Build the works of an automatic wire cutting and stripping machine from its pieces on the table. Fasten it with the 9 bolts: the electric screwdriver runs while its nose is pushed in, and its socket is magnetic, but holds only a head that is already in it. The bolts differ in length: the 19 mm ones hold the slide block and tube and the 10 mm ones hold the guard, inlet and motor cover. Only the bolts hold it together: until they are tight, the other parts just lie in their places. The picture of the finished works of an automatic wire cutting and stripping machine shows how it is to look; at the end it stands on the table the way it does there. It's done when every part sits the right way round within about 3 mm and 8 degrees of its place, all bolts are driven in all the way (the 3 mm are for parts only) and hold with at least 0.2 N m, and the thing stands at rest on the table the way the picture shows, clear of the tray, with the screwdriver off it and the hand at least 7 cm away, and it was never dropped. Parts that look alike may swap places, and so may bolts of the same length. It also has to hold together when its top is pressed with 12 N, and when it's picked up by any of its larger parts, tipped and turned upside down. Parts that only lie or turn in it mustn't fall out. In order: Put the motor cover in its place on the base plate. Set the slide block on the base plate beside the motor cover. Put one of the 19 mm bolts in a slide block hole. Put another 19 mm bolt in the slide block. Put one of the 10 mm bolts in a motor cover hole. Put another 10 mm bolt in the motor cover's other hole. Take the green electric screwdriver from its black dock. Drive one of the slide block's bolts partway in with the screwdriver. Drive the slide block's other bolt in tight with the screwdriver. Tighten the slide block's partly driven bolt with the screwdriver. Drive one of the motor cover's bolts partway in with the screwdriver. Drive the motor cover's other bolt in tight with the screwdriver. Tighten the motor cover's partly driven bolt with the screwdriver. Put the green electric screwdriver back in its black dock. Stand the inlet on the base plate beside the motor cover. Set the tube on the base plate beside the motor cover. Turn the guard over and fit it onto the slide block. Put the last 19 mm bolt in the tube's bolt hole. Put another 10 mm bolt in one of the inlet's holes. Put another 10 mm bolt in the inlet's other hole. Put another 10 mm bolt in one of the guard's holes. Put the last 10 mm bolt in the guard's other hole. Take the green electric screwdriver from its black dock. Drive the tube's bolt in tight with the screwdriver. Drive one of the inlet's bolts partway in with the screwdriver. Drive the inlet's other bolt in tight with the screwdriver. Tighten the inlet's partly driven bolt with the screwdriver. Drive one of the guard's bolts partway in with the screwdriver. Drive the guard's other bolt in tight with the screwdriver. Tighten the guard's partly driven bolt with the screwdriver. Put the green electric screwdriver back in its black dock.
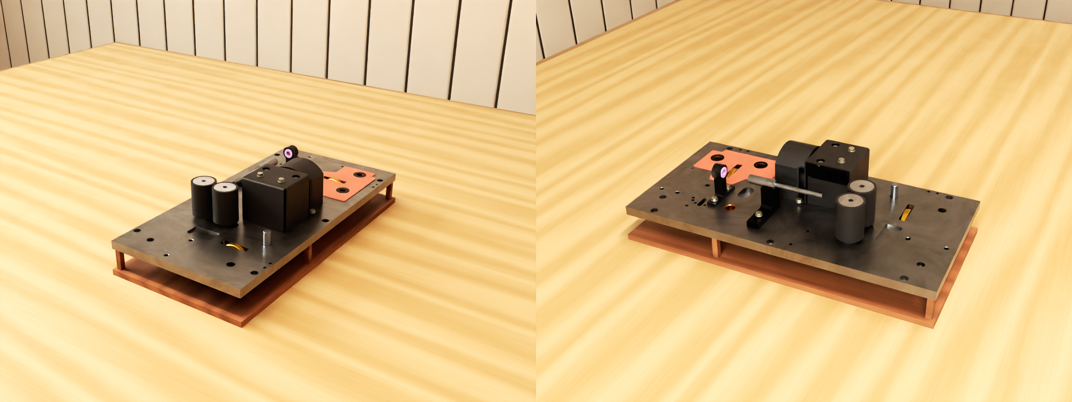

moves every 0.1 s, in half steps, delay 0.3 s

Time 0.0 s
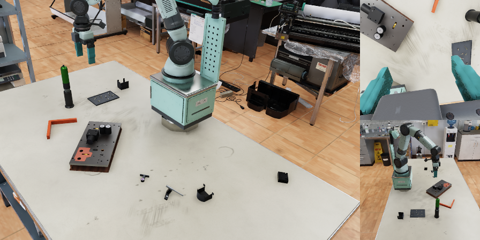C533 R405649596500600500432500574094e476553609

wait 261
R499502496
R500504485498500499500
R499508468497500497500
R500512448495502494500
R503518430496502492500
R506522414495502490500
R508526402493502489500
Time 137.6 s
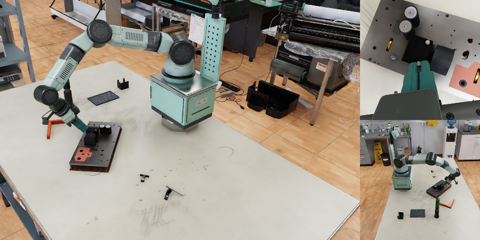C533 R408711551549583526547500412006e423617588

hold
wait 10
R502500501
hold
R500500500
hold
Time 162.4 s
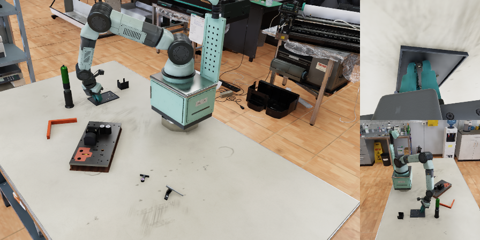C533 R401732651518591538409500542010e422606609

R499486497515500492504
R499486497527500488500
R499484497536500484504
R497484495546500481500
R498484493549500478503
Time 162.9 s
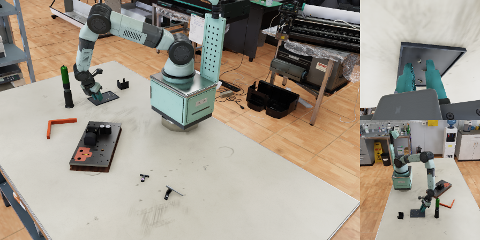C533 R401729651522587545410500543020e422606605

R498488493546500479500
R496490492541500482500
R497492495529500486500
R499494497518500491500
R500496500508500494500
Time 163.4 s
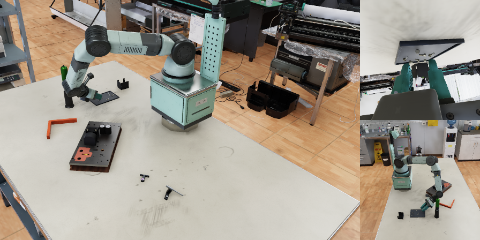C533 R401725650535557575410499543027e422623585

R500500500503500499504
hold
hold
R500500500500500500497
hold
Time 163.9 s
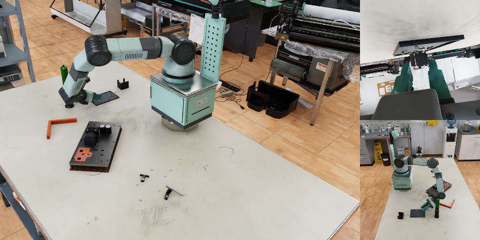C533 R400724649538546581410500543028e423632581

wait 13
R500500500500500500503
R499502502
R501506503500500500491
R503512505
R504516508501500498482
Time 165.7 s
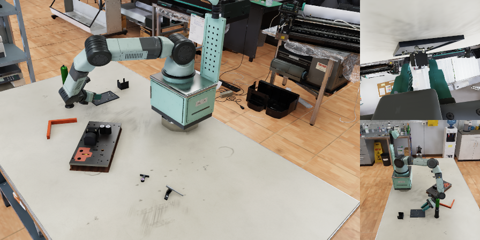C533 R400724649538546581410500543028e423632581

R504518508
R504516508500500500496
R503512505
R501508503
hold
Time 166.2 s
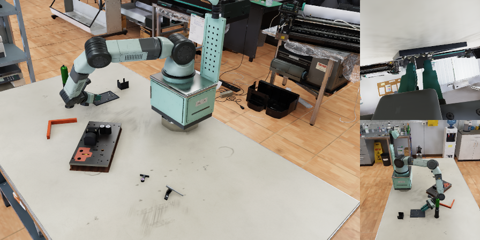C533 R401727651538545581410500543013e422635582

hold
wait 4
R500504500
R500506500
R500506500
R500506500
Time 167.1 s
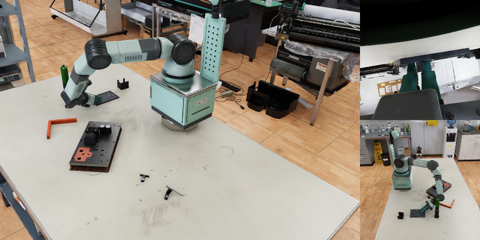C533 R402729651538545581410500543010e422636582

R502508501
R500500500
hold
hold
hold
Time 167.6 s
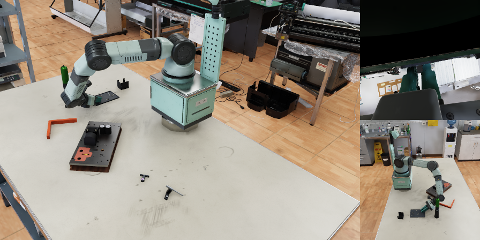C533 R401730651538545581410500543010e422638582

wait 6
R500500500500500500490
hold
hold
hold
R502500501
hold
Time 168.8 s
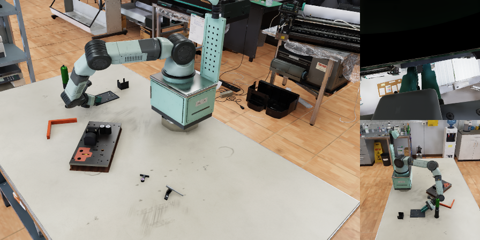C533 R401730651538545581410500543008e422637582

hold
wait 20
R500496500
R498490499
R498480499
R499468497500498500500
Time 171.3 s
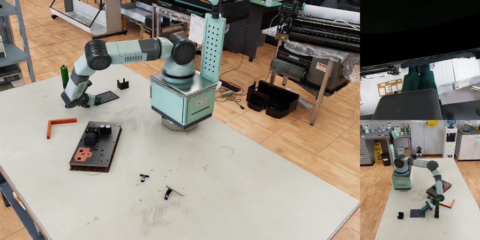C533 R402730651538545581410500543006e422637582

R495456490494496498500
R491450481489492494500
R484452464483486493500
R479460447476478490500
R474468431467472485500
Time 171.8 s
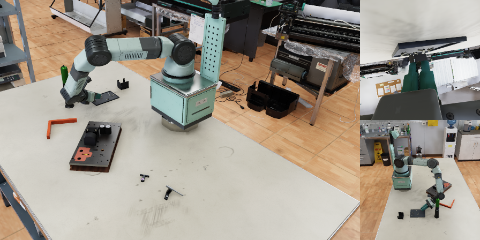C533 R401723650537546580409501541006e423630581

R473476420464468482500
R474482416464464482500
R476484415462462482500
R483486415464464482500
R484486411464462482500
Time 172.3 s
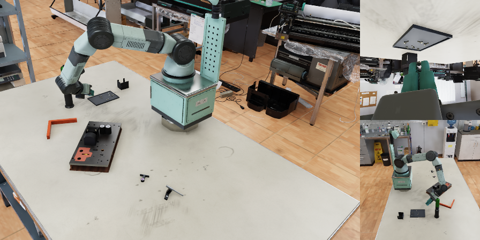C533 R395713635526562574404519519006e427611580

R488488410464462482500
R492492412466462481500
R496494413468460482500
R498496411467460483500
R501498410466460483500
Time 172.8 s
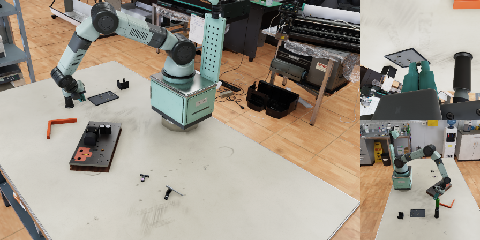C533 R390710614515579559408533480006e431598585

R505500409468458482500
R509502411468458482500
R514504410467458483500
R517506411467458483500
R520506410467458483500
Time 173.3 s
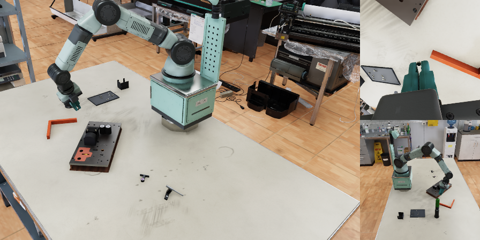C533 R390709588512593536432534434006e432593590

R524508411467458483500
R525510414469458484500
R529516421473462485500
R529522434476468488500
R530528451482476490500
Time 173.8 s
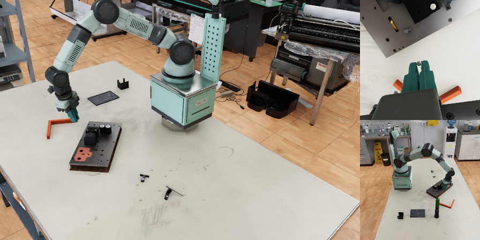C533 R395710564517598513469518407006e429596594

R526532470487486494500
R522532484492492498500
R514528494
R508518500
R506512502
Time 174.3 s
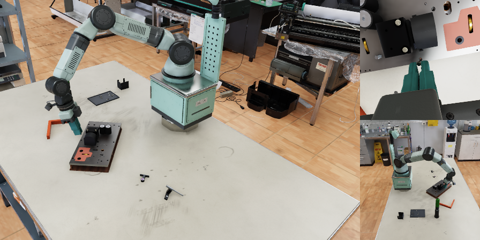C533 R402716548525597500496501400006e425604595

hold
hold
hold
hold
hold
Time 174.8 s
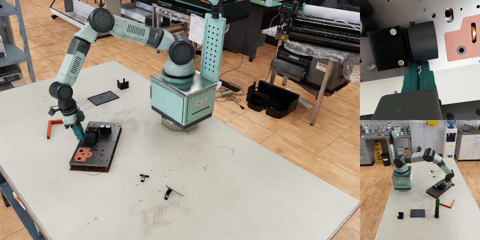C533 R405721547525597499497500400006e425606594

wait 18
R502504501
R503506499
R503508499
R502508501
R502506501
R500504500
R500504500
hold
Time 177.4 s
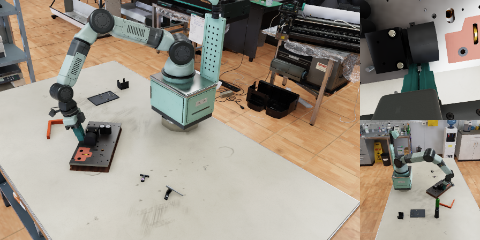C533 R405722547525597499497500400006e424607594

R500502500
R499504502
hold
hold
hold
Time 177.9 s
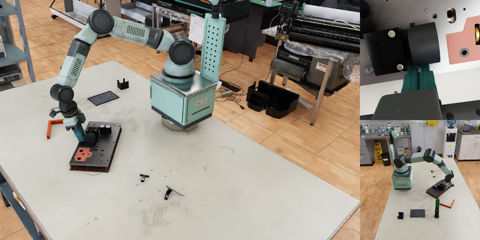C533 R405723548525597499497500400006e424607593

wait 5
R500500500500500500515
R500500500500500500506
hold
hold
hold
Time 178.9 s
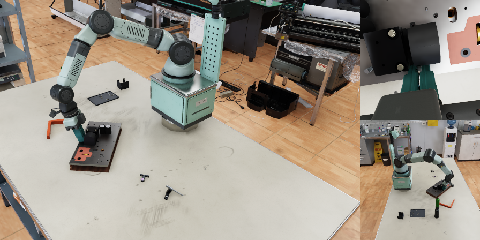C533 R405724548525597499497500400015e424607594

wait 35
R498496499
R496486499500500500504
R496474499
R492464504500502500503
R488456513502504501500
R479452527504512501500
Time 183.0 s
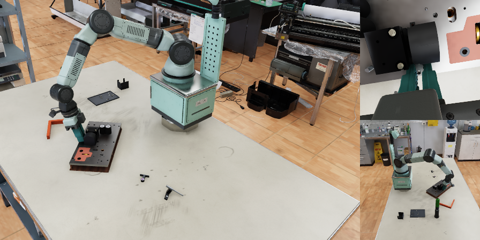C533 R405722548525597499497500400012e424607594

R472456542507520504500
R468464561511528506503
R464474581512536508500
R465484592512542508500
R469488597514544509500
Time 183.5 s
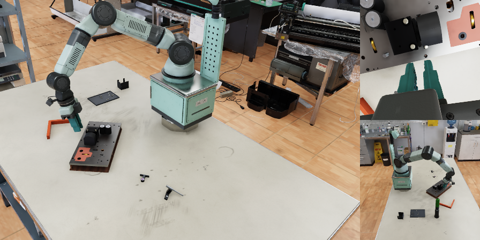C533 R400711553523597499489502401015e427599598

R474490597514544509500
R475490601516546509500
R480492598516544509503
R485494602516544509500
R491496602515544507500
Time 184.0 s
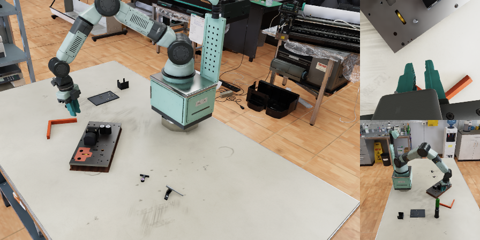C533 R392706577516599504452511413018e430590606

R496496606515546507500
R501498605516546509500
R506500602516546509500
R511502606517546507503
R517506606517546507500e503498505
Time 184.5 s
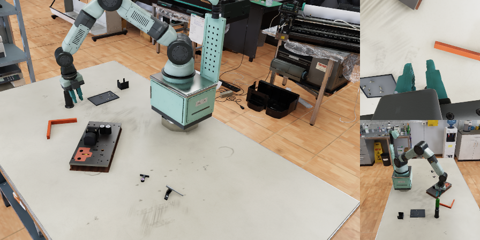C533 R389705605512599511420517443021e433585613

R521508599517546507500
R528510599518548508500
R530512598518546508500
R533516601519546506500
R538518598517546505503
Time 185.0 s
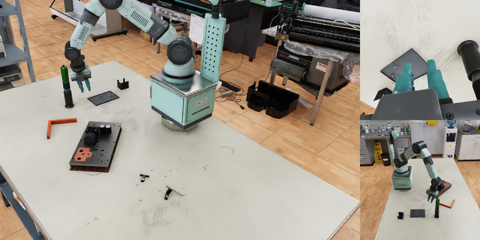C533 R392706632512597521402515484024e434584616

R543518595517546505500
R545520590519544506500
R542524578517540505500
R537528564515534505500
R527536548511524504500
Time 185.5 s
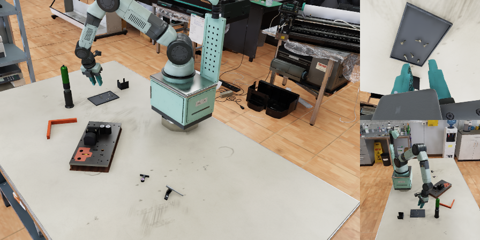C533 R402710658518594530405509529027e432587619

R518540529506514502500
R508542513504506501500
R501536503502502501500
R500526500
R500514500
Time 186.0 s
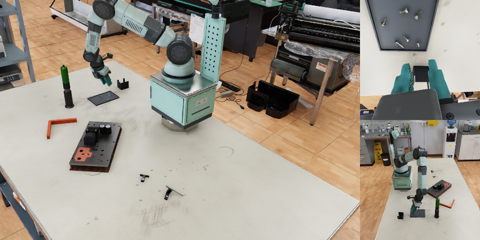C533 R411719674523591535416501554027e427596622

hold
hold
hold
hold
hold
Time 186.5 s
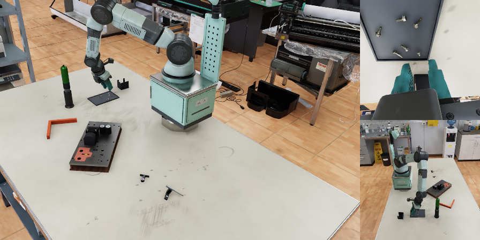C533 R411725674523591536416500555027e424601622

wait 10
R500502500500500500497
R501506503
R501512503500500500488
R501518504
R501522504500502500495
R501518503
R502512501
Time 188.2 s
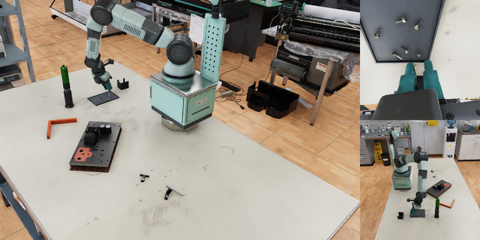C533 R411726674523591536416500555015e424602622

hold
hold
R500500500
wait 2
R500502500
R500504500
R500506500
R500508500
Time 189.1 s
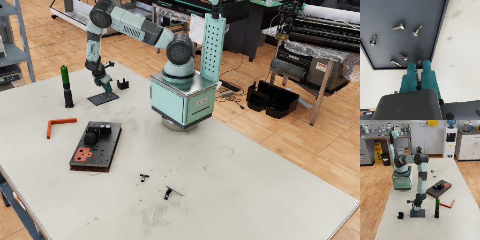C533 R411730675523591535417500555010e423605623

R502508501
R501508503
R499508502
R500508500
R500500500
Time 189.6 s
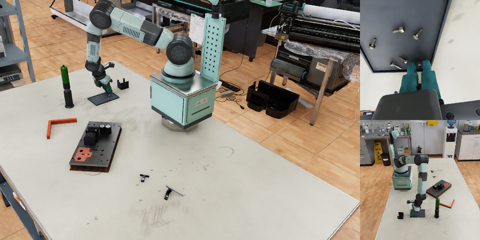C533 R411731675523591535417500555010e422607623

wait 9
R500500500500500500490
hold
hold
hold
hold
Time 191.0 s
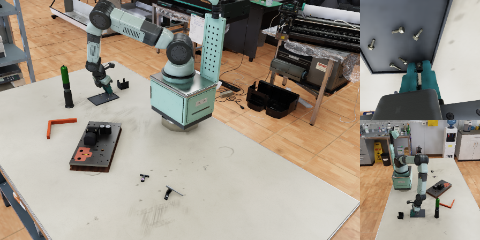C533 R411732675524591535417500555010e422607623

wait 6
R500498500
R500496500
R499490497500498500500
R497486495500496500500
R493484489500488500500
R489486482500480500500
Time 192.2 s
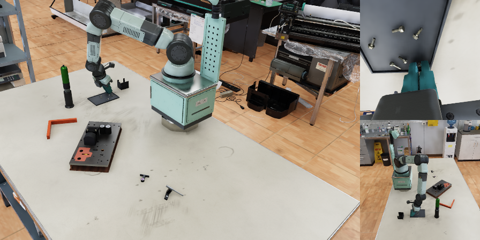C533 R411731675523591535417500555006e422607623

R487490475500476500500
R488500473500474500500
R489508476500476500500
R491512482500482500500
R495512488500490500500
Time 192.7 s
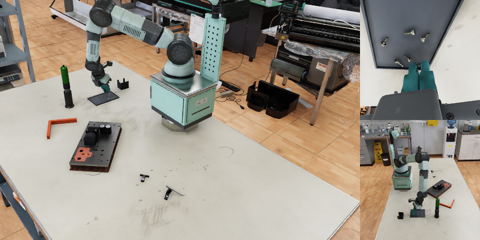C533 R409728671518591539409500542006e423603619

R499510496
hold
hold
hold
hold
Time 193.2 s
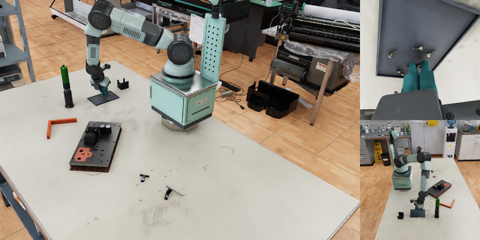C533 R407731667513591540405500531006e422604614

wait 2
R500502500
R500506500
R500506500
R500506500
R500506500
R500508500
R500500500
